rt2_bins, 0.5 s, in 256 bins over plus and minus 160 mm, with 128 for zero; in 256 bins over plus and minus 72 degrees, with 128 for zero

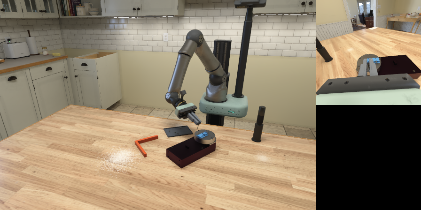R 571 -43 123, 55 77 -32, 81 -58 1, 6. Base. Camera 1518 95 608, -87 -32 -38, -34 94 -2

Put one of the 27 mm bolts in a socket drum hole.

0 130 129 121 131 126 130 255 128 128 128
